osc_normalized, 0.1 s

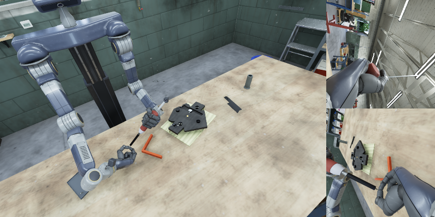R 486 -6 157, -85 53 -9, 43 58 -69, 0, tips 18 38 106, 19 50 108, 7 45 63, -10 43 56, -22 42 51. L 517 107 361, 6 -59 80, -100 -2 6, 0, tips 36 -63 103, 19 -35 72, 6 -34 70, -9 -31 65, -22 -30 63. Base. Camera 1007 -14 829, -67 30 -68, 51 85 -12

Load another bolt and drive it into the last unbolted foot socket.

[0.002, 0.000, -0.008, 0.000, 0.000, 0.000, 1.00, -0.006, -0.009, 0.001, 0.000, 0.000, 0.000, 0.000, 0.000, 0.000, 0.000, 0.000, 0.000, 0.000, 0.000, 0.000, 0.000, 0.000, 0.000, 0.000, 0.000, 0.000, 0.99, 0.000, 0.000, 0.000, 0.000, 0.000, 0.000, 0.000, 0.000, 0.000, 0.000, 0.000, 0.000, 0.000, 0.000, 0.000, 0.000, 0.000, 0.000]
